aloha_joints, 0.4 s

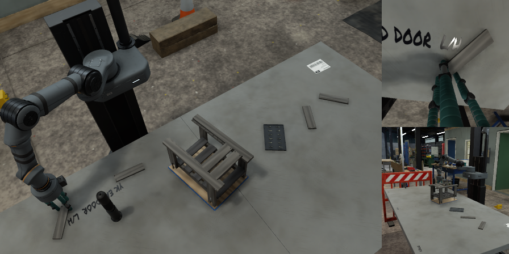R joints 37 22 63 99 -5 20 -122, 378 -417 14, 0 0 -100, 85 -53 0, 45. Torso joints 805. Base. Camera 1176 -146 1242, -54 26 -80, 53 84 -8
[0.645, 0.386, 1.101, 1.735, -0.091, 0.353, -2.134, 0.35, 0.805, 0.000, 0.000, 0.000]

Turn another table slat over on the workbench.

[0.582, 0.422, 1.075, 1.701, -0.105, 0.423, -1.818, 0.33, 0.805, 0.000, 0.000, 0.000]
